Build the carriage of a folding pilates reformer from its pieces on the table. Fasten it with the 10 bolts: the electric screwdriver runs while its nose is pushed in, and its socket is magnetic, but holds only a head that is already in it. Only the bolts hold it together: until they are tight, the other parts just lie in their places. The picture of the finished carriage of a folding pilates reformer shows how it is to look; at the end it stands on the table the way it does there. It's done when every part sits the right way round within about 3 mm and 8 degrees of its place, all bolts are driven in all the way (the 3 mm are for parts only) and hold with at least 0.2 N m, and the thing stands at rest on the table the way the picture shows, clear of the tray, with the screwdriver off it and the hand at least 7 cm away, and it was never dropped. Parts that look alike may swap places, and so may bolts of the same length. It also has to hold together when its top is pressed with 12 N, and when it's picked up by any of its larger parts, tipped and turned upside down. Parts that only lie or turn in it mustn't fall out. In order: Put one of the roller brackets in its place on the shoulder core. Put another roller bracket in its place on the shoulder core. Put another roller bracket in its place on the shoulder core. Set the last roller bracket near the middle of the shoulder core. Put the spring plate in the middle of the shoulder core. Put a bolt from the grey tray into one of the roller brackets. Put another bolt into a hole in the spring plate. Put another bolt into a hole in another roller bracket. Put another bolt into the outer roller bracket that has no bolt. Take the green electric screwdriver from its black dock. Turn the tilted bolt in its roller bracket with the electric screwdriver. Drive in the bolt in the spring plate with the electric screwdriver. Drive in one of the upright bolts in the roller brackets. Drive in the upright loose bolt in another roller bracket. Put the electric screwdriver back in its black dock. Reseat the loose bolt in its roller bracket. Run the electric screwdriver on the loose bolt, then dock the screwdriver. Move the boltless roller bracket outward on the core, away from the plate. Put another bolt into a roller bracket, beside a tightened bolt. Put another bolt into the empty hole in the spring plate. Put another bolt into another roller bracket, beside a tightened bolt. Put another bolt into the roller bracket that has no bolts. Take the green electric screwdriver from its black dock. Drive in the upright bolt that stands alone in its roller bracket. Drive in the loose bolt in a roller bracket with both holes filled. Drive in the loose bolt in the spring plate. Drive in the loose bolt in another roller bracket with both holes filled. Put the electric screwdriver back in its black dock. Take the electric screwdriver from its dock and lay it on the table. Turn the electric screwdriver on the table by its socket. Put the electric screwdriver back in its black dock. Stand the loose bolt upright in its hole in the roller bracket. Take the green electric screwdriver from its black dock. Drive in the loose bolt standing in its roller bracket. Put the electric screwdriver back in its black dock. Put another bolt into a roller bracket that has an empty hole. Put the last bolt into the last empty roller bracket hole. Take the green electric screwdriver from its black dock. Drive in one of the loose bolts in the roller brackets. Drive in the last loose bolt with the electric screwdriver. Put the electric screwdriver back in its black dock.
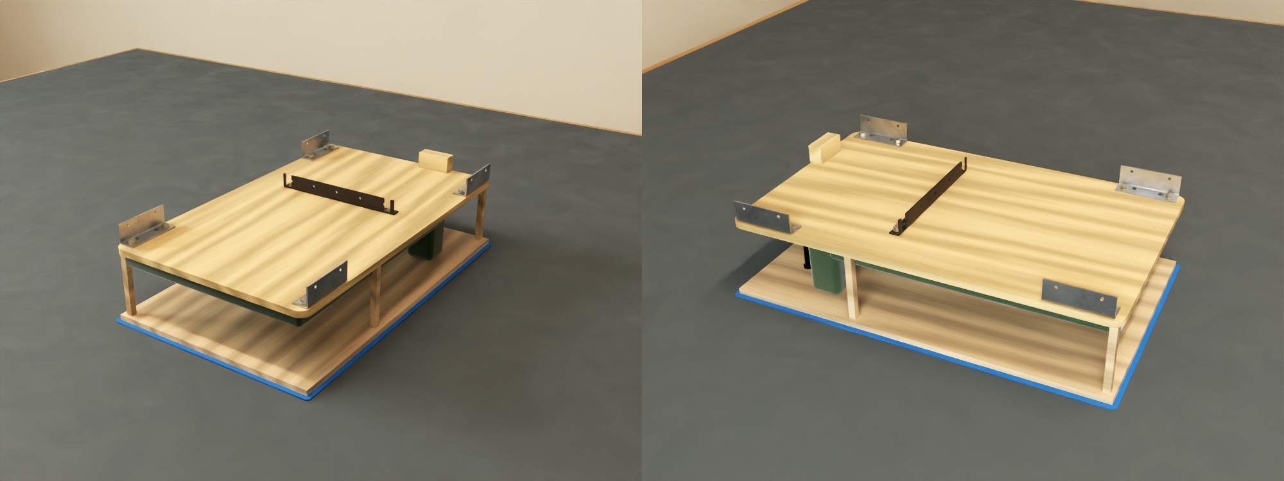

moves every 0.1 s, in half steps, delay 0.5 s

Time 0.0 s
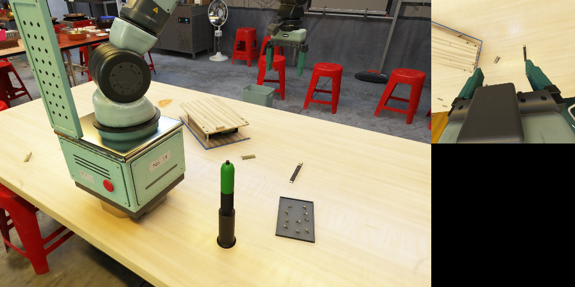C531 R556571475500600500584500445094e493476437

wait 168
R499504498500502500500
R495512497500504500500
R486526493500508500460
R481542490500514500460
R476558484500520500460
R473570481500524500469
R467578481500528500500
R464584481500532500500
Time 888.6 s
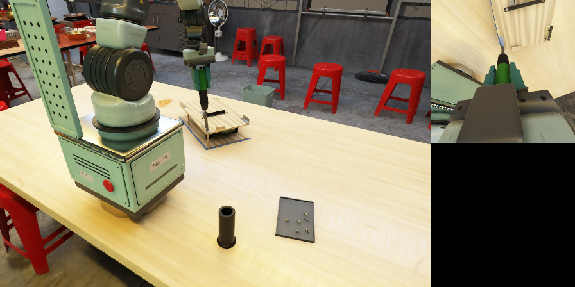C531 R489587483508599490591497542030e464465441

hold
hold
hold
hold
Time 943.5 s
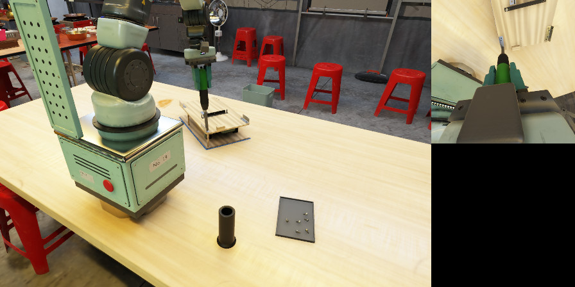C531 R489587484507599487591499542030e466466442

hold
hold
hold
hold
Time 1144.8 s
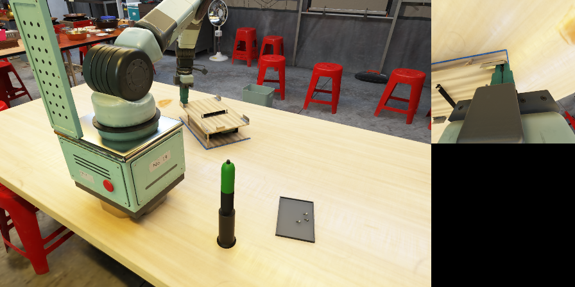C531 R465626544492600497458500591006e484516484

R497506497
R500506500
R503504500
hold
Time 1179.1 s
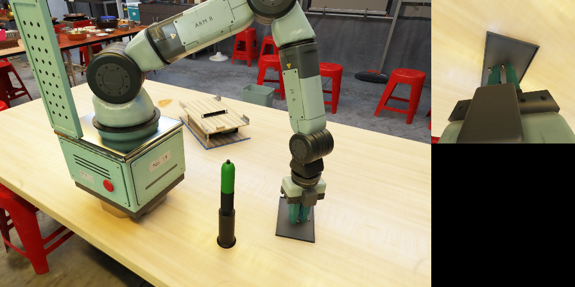C531 R553642383500600500401500483011e528510409

R499484498
R502474496
R504466489
R505462485
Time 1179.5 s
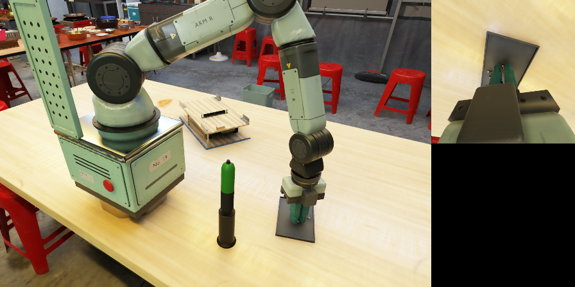C531 R553642383500600500401500483011e528510409

R504464483
R504474489
R500484494
hold
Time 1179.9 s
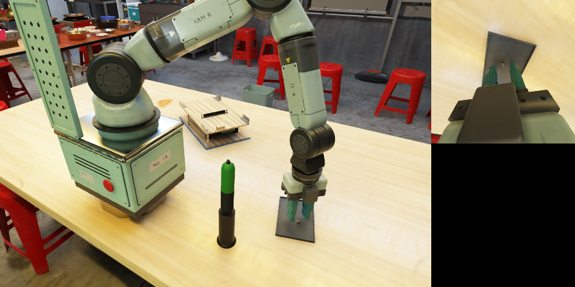C531 R553637382500600500401500483040e527507410

hold
hold
hold
hold
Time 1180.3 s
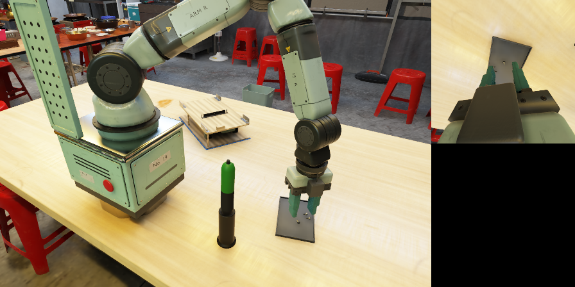C531 R554631380501600500401500483040e525503411

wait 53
R500498500
R500492500
R498484501501500502500
R498478501504500502500
R500476503510500502487
R500478503517500501500
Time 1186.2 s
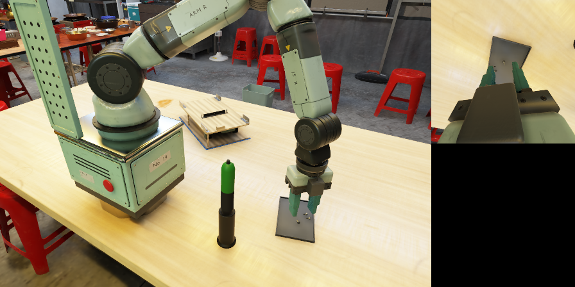C531 R554631380500600500401500483040e525503411

R500486503524500503500
R500496503531500505500
R498504504535500507500
R500508503538502507500
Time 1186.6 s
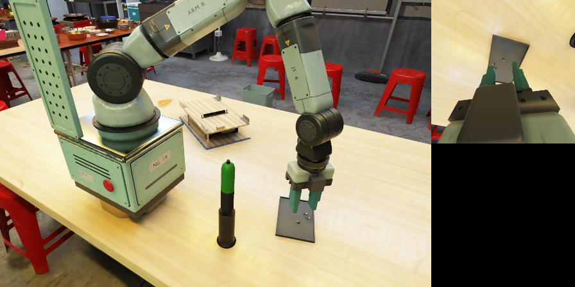C531 R554627380499600503401500483039e523500410

R500510506539500505500e511538437
R500508503539500505500
R498506501539500505500
R498506504538500507500
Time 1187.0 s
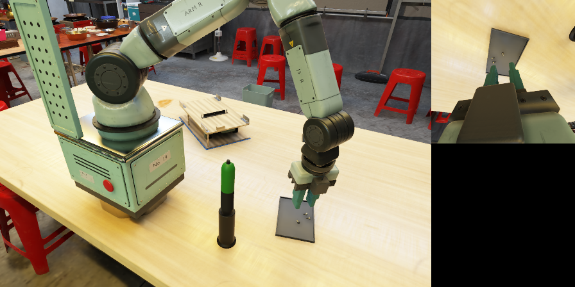C531 R554626381496597523401500483027e523501399

R497506505538500507500
R498506504539502505500
R498504501539502505500
R497504503539500505500
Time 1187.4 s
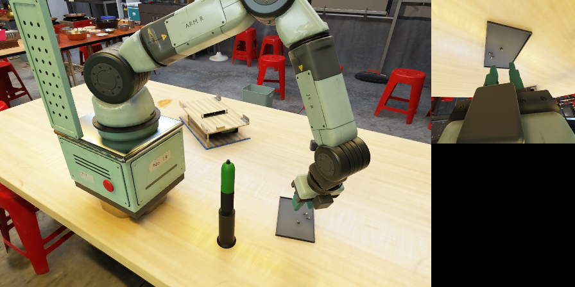C531 R554627381492587549401500483027e525510386

R498504504538500507500
R498506501538500507500
R500508500534500505500
R497514500530502503500
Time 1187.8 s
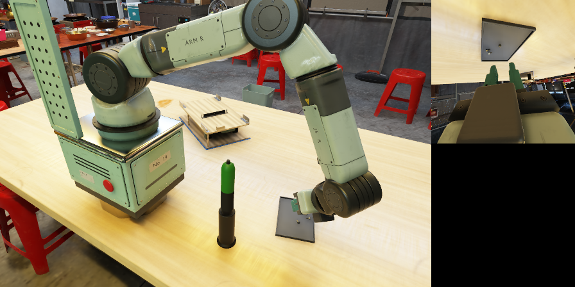C531 R553628382489569571401500484027e526522374

R498520501524502503500
R497522500518500503500
R500520500510500502500
R502518499
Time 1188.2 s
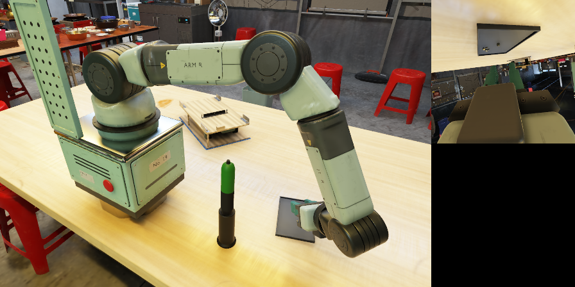C531 R553629382485548587401500483027e525536365

R502514499
hold
hold
hold
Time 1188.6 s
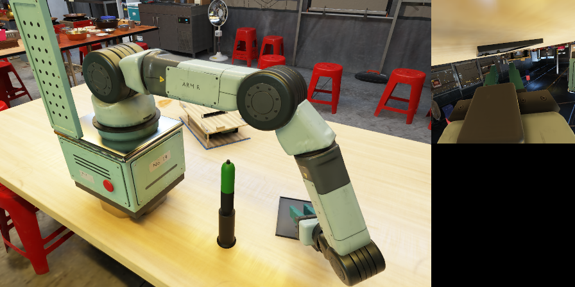C531 R552634382485536592401500484027e524548361

hold
hold
hold
hold
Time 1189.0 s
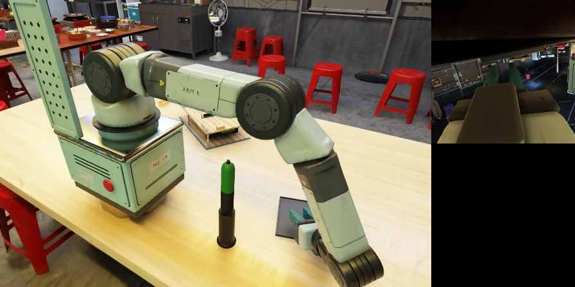C531 R553635382485536592401500484027e524550360

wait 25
R502502499500500500484
R502504499
R502508499
R502510499
R502512499
R502514499
R502512499
R503508500
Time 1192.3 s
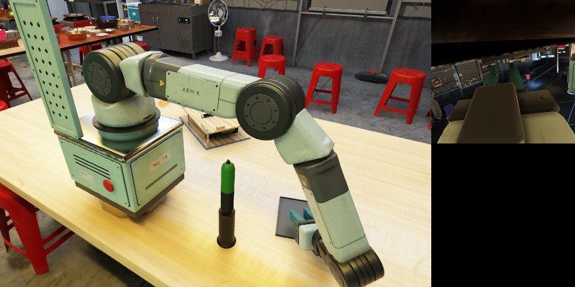C531 R553636382485536592401500484018e524551360

hold
hold
R500500500500500500489
hold
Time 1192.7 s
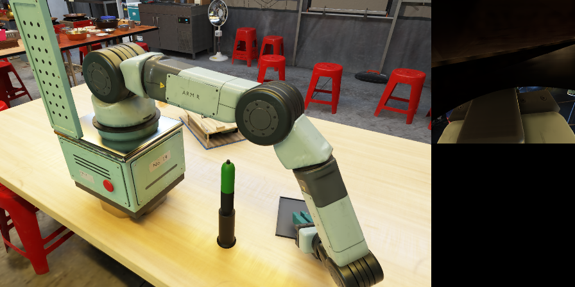C531 R553638382485536592401500484011e524554360

hold
hold
hold
hold
hold
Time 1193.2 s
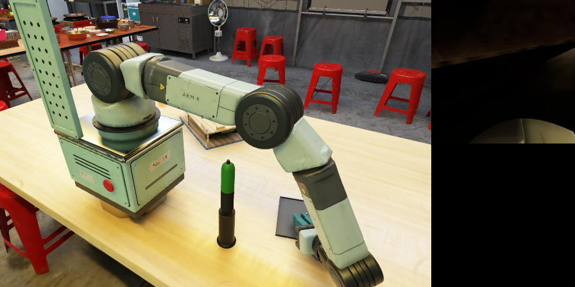C531 R553639382485536592401500484011e524554360

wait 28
R500496500
R497492500
R497482503
R498474507500498500500
R503460519497492500500
R504452531493488501500
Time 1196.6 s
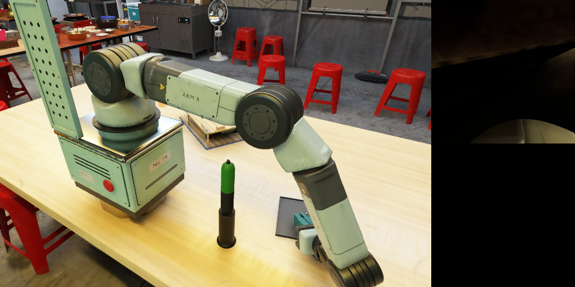C531 R553639382485536592401500484006e524554360

R505446549489482499500
R503446561486476499500
R503448577482472497500
R501452584480470499500
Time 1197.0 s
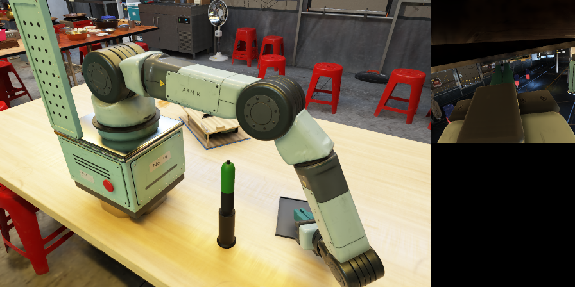C531 R553634384483536592402500482006e525548362

R501456592480468496500
R499460594480468496500
R498466592481470493500
R496472596479468492500
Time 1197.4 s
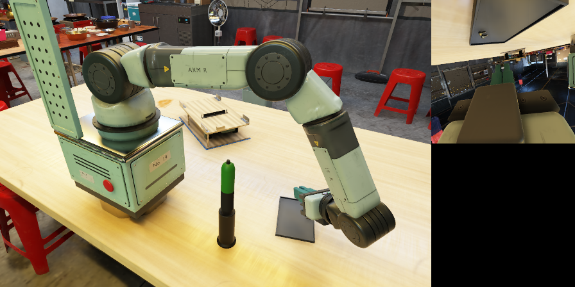C531 R554623396470545584406498467006e529532374

R495478592481468490500
R498478595482468489500
R500480591482470489500
R497482593484468488500
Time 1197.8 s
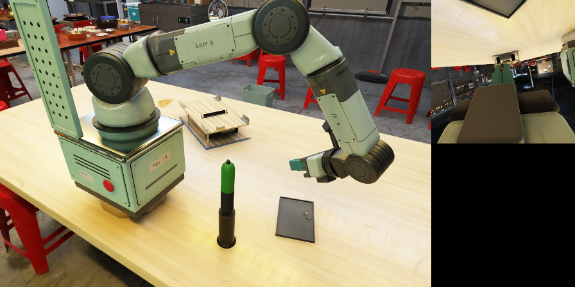C531 R554614415455558568415495447006e531518394

R492482597484468485500
R489484600486470483500
R488486598487470485500
R488490596488472484500
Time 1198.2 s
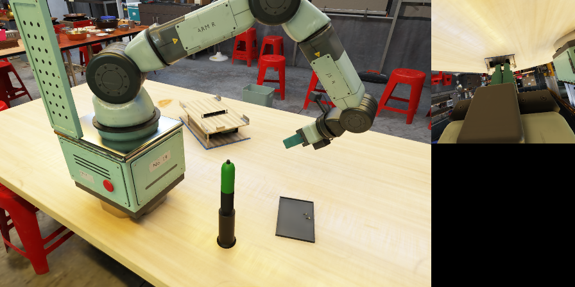C531 R553610435446570548429493430006e528510413

R482492598490470482500
R477492595491472481500
R471492597491472481500
R468494600493472482500
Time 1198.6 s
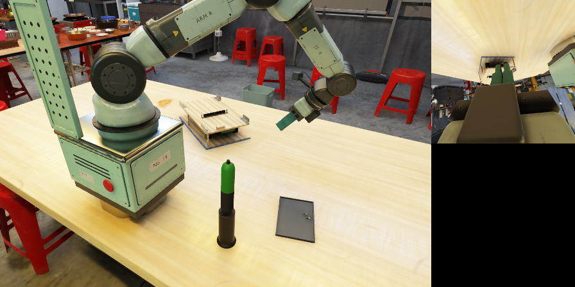C531 R551607455446580527445491417006e522505431

R468494603494472481500
R469496596497474481500
R469496596499474480500
R467496596499474480500
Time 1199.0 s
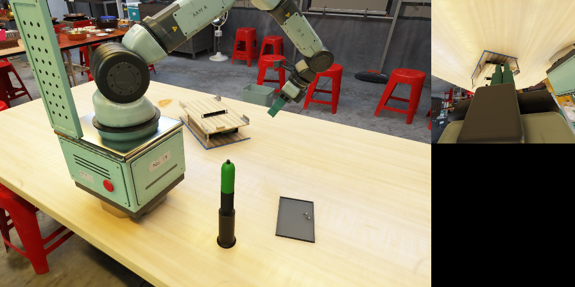C531 R546605475453588511462491408006e514502446

R461500595500474482500
R458506592500474482500
R453510592501474483500
R450512592503474482500
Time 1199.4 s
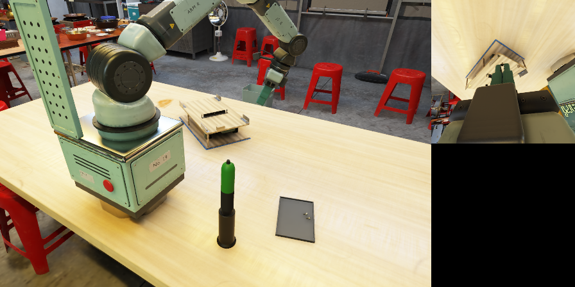C531 R539604496464593500480492402006e504502459

R447512589505474482500
R446512587505474482500
R445512586507476483500
R439514588507476483500
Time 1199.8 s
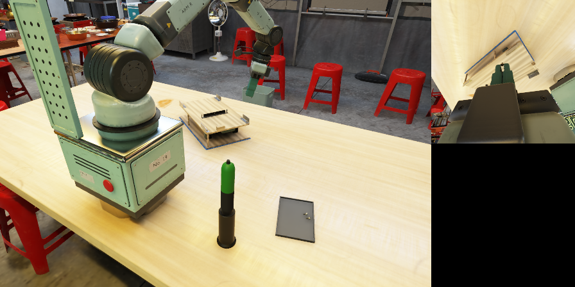C531 R530605515477597494498493400006e494504470

R437518589507474483500
R442522585508476485500
R441530575508478488500
R445534564508480488500
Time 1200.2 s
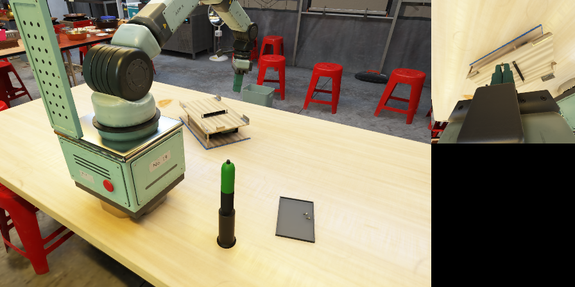C531 R519607533491599494516496401006e484507479

R454538551508484491500
R465538542506488492500
R480536526503492495500
R489530512
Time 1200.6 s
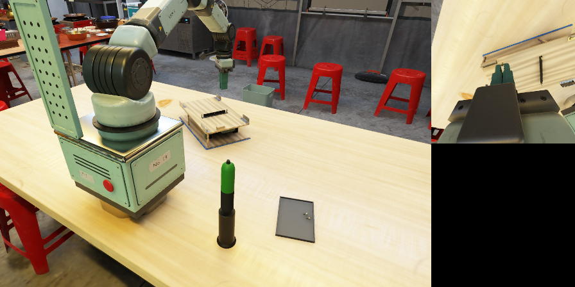C531 R506612551502600499533498406006e473513487

R498522501
R500514500
hold
hold
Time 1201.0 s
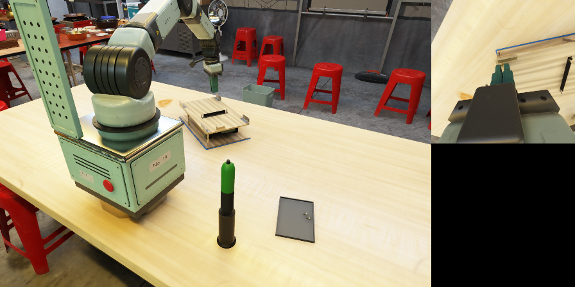C531 R498620560508600503542500409006e467520492

hold
R500500500
hold
hold
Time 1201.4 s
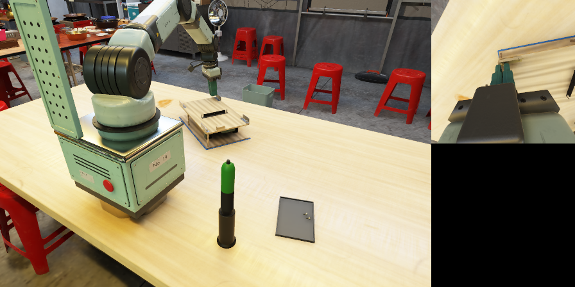C531 R498623560508600504542500409006e467523493

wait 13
R499504498
R497508497
R499512498
R500512500
R500510500
R500508500
R500508500
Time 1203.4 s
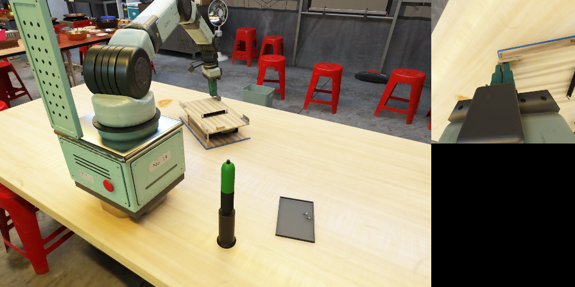C531 R498624560508600504542500409006e467523493

R499510498
hold
R499508498
R499506498
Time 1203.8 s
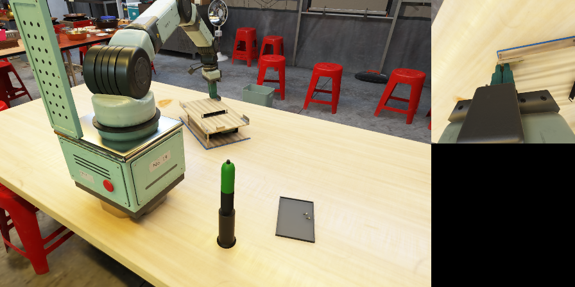C531 R497626559508600504542500409006e467524493

hold
hold
hold
hold
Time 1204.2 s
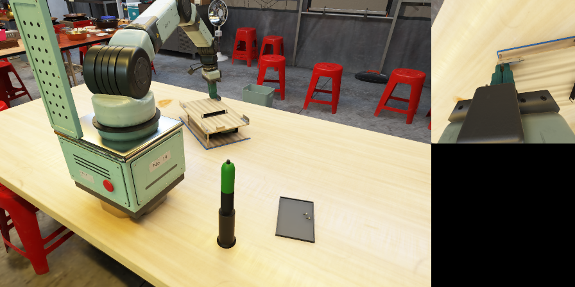C531 R497626559509600504542500409006e467524493

hold
hold
hold
hold
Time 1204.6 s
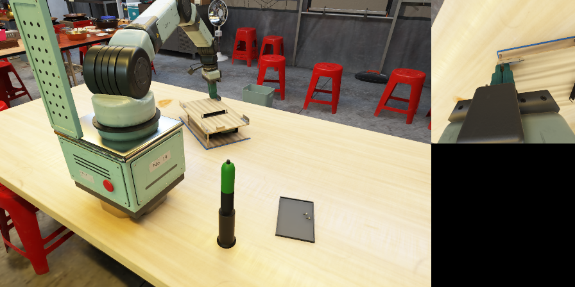C531 R497626559509600504542500409006e467524493

hold
hold
hold
hold
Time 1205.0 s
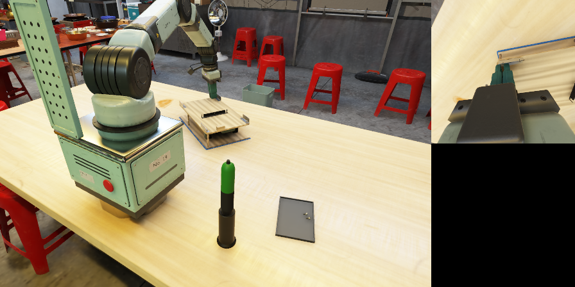C531 R497626559509600504542500409006e467524493

hold
hold
hold
hold
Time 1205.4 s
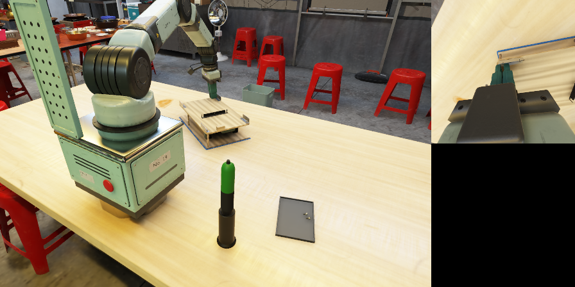C531 R497626559509600504542500409006e467524493

hold
hold
hold
hold
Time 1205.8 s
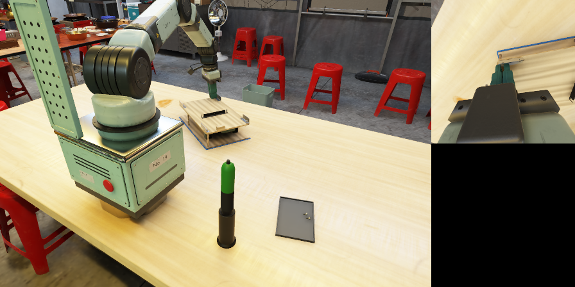C531 R497626559509600504542500409006e467524493

hold
hold
R500506500
hold
